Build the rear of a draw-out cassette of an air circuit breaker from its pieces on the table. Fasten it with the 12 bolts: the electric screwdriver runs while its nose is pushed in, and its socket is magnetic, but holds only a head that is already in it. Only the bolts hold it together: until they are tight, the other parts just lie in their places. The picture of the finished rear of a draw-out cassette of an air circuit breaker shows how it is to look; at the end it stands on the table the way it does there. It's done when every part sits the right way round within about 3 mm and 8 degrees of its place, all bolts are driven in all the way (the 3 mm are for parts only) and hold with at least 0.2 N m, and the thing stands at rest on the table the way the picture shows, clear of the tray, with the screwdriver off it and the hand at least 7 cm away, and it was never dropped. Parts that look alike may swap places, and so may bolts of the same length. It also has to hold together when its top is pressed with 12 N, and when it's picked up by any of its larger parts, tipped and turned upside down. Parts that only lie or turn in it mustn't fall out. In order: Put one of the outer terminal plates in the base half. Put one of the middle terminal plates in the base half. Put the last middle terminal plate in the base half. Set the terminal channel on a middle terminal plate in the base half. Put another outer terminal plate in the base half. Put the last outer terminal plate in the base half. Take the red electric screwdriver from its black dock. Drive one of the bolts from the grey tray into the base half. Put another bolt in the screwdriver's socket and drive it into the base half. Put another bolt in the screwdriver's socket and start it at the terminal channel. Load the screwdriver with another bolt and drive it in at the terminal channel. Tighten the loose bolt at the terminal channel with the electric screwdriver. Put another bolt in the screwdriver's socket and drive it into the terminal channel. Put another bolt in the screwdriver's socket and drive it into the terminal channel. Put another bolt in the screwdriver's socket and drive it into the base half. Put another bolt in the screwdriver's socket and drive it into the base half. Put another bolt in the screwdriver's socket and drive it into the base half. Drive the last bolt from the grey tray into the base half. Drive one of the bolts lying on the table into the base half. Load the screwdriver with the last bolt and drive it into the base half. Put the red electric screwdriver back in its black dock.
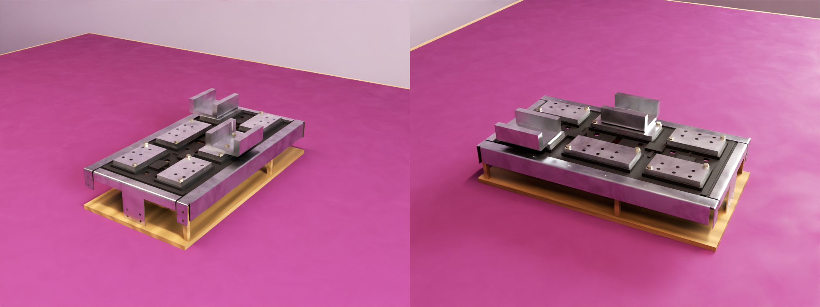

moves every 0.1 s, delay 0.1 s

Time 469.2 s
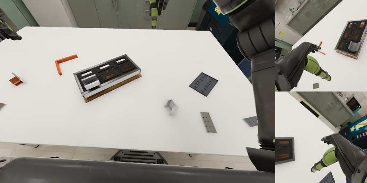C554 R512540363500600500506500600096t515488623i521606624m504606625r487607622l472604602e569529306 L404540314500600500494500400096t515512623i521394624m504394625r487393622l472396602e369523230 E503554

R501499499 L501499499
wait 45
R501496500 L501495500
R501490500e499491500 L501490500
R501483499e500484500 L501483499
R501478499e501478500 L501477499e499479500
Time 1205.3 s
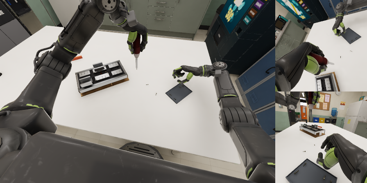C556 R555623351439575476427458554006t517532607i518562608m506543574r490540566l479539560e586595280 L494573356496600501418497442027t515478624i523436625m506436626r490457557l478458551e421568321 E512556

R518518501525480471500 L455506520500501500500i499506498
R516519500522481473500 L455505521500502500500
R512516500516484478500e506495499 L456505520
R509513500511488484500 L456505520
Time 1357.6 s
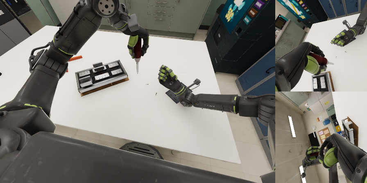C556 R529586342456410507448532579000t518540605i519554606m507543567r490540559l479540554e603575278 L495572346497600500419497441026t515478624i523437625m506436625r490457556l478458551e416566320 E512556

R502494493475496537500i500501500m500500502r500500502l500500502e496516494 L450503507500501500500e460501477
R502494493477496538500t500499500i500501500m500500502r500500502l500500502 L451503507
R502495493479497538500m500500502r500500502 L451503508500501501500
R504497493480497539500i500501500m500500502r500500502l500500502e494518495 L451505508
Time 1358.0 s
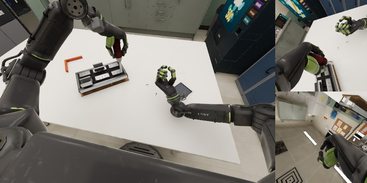C556 R531585341500407537429526566000t517537606i518557608m507543571r490540563l479539557e602584275 L476575350497600500418498442026t515478624i523437625m506436625r490457556l478458551e398568310 E512556

R505498493481497540500t500499500m500500502r500500502 L451505507500501500500
R505499493482498541500r500500502l500500502 L450506506500501500500
R505500494484500541500t500499500e489517497 L451506506500501501500
R506501495486501542500i500501500 L452507506
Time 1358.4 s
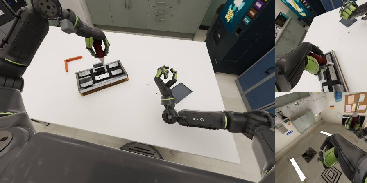C556 R535585340546437563419499558000t517537606i519558608m507543573r490540565l478539559e600591272 L454577353497600500417498444026t515478624i523437625m506436625r490457556l478458551e386568298 E512556

R507503496487503542500e486517498 L453509507500501500500
R508505496488504542500t501499500 L454509507500501500500
R508507496489506542500t500499500 L454510507500501501500
R510509496490509542500e482518497 L454511507500501501500
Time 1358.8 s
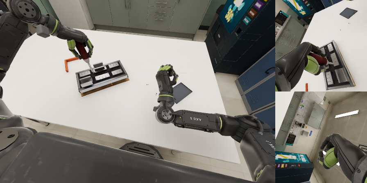C556 R539589339572498569436459565000t517536606i519559608m507543574r490540566l478539560e594599271 L431582358497600500417497445026t515478624i523437625m506436625r490457556l478458551e378566288 E512556

R510511497491512542500 L458512506
R510513498492514541500 L465513505500501500500
R510516498492517539500e463533484 L475510503
R510518498492520538500e453535480 L486506501
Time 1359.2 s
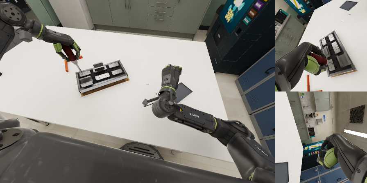C556 R543595338568546557474443578001t517535606i519559608m507543574r490540566l478539560e586607269 L414588361497600500416497446026t515478624i523437625m506436625r490457556l478458551e374564283 E512556

R511523498493523537500 L494502500
R512527498494526534500 L498500499
R512531499494529531500
R511534499493532528500
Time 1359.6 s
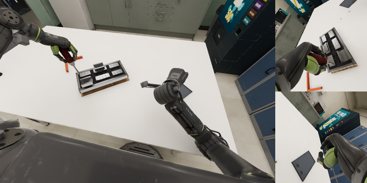C556 R547608336539588528539456581001t517535606i519559608m507543574r490540566l478539560e568619262 L408592362497600500416497446026t515477624i523437625m506436625r490457556l478458551e374564282 E512556

R509538499493531524500
R506542499494528518500e482503500
R505539499496522512500e494501500
R504530500498515507500e499501500 L501497499
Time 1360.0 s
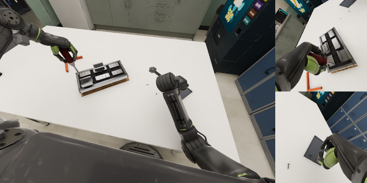C556 R550626335512599507582486556001t517535606i519559608m507543574r490540566l478539560e555622261 L408591362497600500416497446026t515477624i523437625m506436625r490457556l478458551e374564281 E512556

R502519499499508504500
R501509499499504502500
hold
hold
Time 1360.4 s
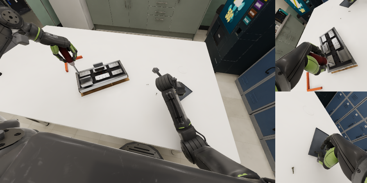C556 R550636335505600503590494543001t517535606i519559608m507543574r490540566l478539560e554622260 L408591362497600500416497446026t515477624i523437625m506436625r490457556l478458551e374564282 E512556

hold
hold
R501499499 Li498508497
hold
Lm500506498
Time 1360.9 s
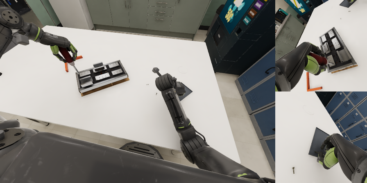C556 R550636335505600503590494543001t517535606i519559608m507543574r490540566l478539560e554622260 L408591362497600500416497446026t515478624i523437625m506436625r490457556l478458551e374564282 E512556

hold
hold
hold
hold
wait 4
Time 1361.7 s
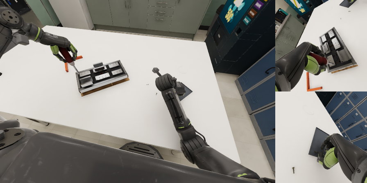C556 R550636335505600503590494543001t517535606i519559608m507543574r490540566l478539560e554622260 L408591362497600500416497446026t515478624i522437625m506436626r490457556l478458551e374564282 E512556

hold
hold
Li500507498
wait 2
Li499508498
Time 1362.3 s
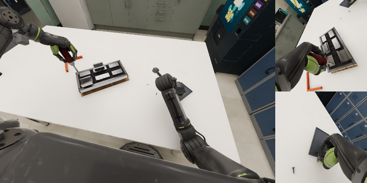C556 R550636335505600503590494543001t517535606i519559608m507543574r490540566l478539560e554622260 L408591362497600500416497446026t515477624i523437625m506436626r490457556l478458551e374564282 E512556

hold
hold
hold
hold
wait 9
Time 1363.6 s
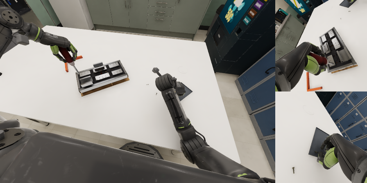C556 R550636335505600503590494543001t517535606i519559608m507543574r490540566l478539560e554622260 L408591362497600500416497446026t515477624i523437625m507436626r490457556l478458551e374564282 E512556

hold
hold
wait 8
L501499498m500507497
L501501498
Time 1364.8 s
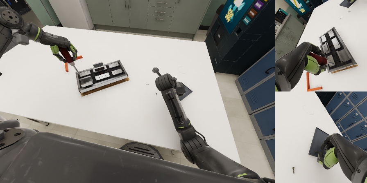C556 R550636335505600503590494543001t517535606i519559608m507543574r490540566l478539560e554622260 L408591362497600500416497446026t515477624i523437625m507436626r490457556l478458551e374564282 E512556

L500502498
L501502498
L501501499
L501501499
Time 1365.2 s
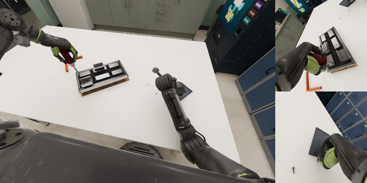C556 R550636335505600503590494543001t517535606i519559608m507543574r490540566l478539560e554622260 L408593361496600500416497446026t515478624i523437625m507436625r490457556l478458551e374564281 E512556

L501502499
L501502498
L501501498
L500500498
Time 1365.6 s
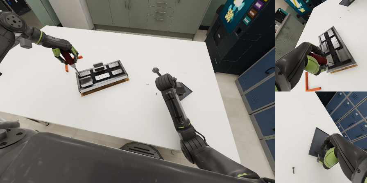C556 R550636335505600503590494543001t517535606i519559608m507543574r490540566l478539560e554622260 L408594361497600500416497446026t515478624i523437625m507436625r490457556l478458551e374564280 E512556

hold
hold
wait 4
L501499499t502478494i498512496m499510496
L501502499t503475492i498513495m499512495
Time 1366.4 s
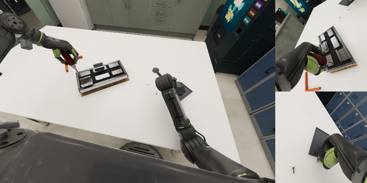C556 R550636335505600503590494543001t517535606i519559608m507543574r490540566l478539560e554622260 L408595361497600500416497446026t515477624i523437625m507436625r490457556l478458551e373564280 E512556

L501504499t503472492i498516495m499515495
L501505498
hold
L500504499t503471491
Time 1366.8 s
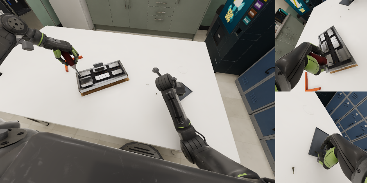C556 R550636335505600503590494543001t517535606i519559608m507543574r490540566l478539560e554622261 L408596362497600501416498446025t515477624i524438625m506437626r490457556l478458551e373565280 E512556

L500504499
hold
L500505498
hold
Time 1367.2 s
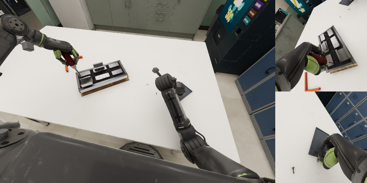C556 R550636336505600503590494543001t517535606i519559608m507543574r490540566l478539560e554622261 L408596362497600501416498446025t515477624i524438625m506437626r490457556l478458551e373565280 E512556

hold
hold
L501505499
hold
